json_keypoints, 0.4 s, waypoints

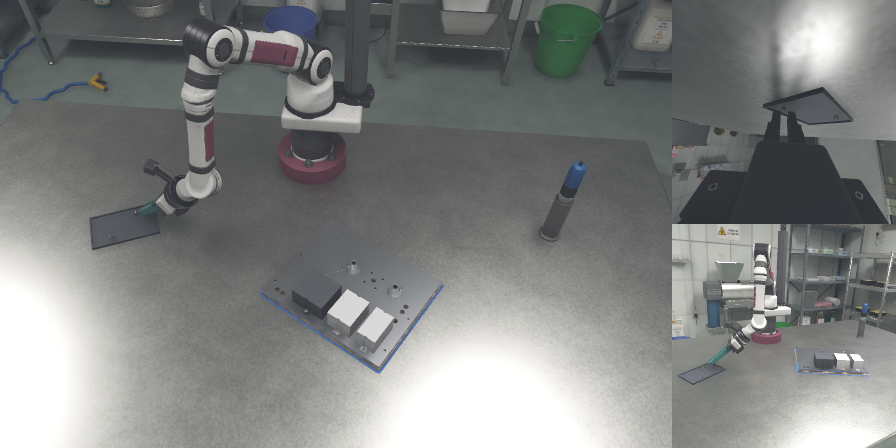R 222 -351 26, -24 -72 -65, 95 -32 0, 9. Camera 1034 167 965, -65 -7 -76, -10 99 0
{"arm": {"points": [251.3, -264.8, 103.7, 208.4, -346.5, 25.6, 236.3, -355.9, 25.6]}}

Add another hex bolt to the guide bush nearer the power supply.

{"arm": {"points": [247.8, -268.6, 96.7, 205.3, -350.9, 19.0, 233.6, -360.0, 18.8]}}
